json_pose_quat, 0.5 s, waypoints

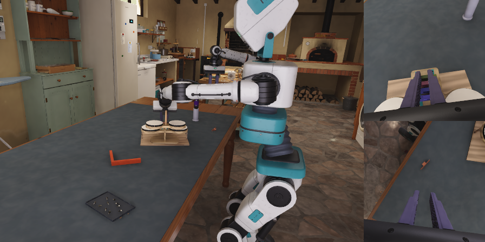R 378 -428 998, 0 0 -100, 90 43 0, 27. L 599 -149 852, 27 -59 -76, -91 -42 0, 17. Base. Camera 24 1240 1311, 30 -91 -29, -94 -33 4
{"right": {"position": [0.378, -0.428, 0.998], "rotation": [0.002, -0.535, -0.845, 0.000], "gripper": 0.027}, "left": {"position": [0.599, -0.149, 0.852], "rotation": [0.185, 0.792, -0.505, 0.291], "gripper": 0.017}, "base": [0.000, 0.000, 0.000]}

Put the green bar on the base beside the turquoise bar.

{"right": {"position": [0.377, -0.428, 1.012], "rotation": [0.002, -0.515, -0.857, 0.000], "gripper": 0.030}, "left": {"position": [0.599, -0.149, 0.854], "rotation": [0.186, 0.793, -0.504, 0.287], "gripper": 0.032}}
